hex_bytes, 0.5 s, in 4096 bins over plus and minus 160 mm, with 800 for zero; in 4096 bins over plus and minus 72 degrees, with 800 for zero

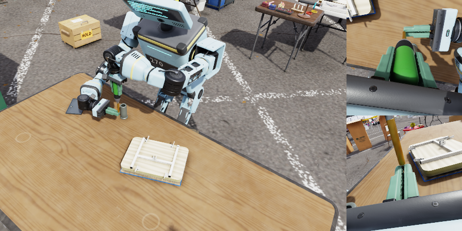R -240 968 1117, 94 4 -34, -34 0 -94, 3. L -232 818 1115, 1 100 0, -82 1 57, 33. Base. Camera 1094, 5 65 76, 100 -7 0

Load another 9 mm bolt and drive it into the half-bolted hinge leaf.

800800800800800800F238017FB824800800800CB0800800800
